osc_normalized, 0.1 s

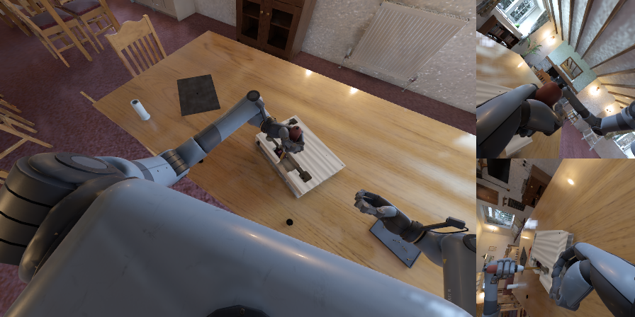R 364 -288 124, -8 100 5, 81 10 -58, 0, tips 18 40 108, 24 50 108, 6 44 72, -13 41 64. L 403 -58 206, -91 -42 -1, -42 91 -1, 0, tips 38 -59 105, 24 -37 70, 6 -36 69, -12 -32 64. Base. Head 21 62. Camera 109 23 647, 44 17 -88, 36 -93 0

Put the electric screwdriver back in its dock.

[0.000, 0.000, 0.000, 0.000, 0.000, 0.000, 1.00, 0.000, 0.000, 0.000, 0.000, 0.000, 0.000, 0.000, 0.000, 0.000, 0.000, 0.000, 0.000, 0.000, 0.000, 0.000, 0.000, 0.000, 0.000, 1.00, 0.000, 0.000, 0.000, 0.000, 0.000, 0.000, 0.000, 0.000, 0.000, 0.000, 0.000, 0.000, 0.000, 0.000, 0.000, 0.000, 0.000]
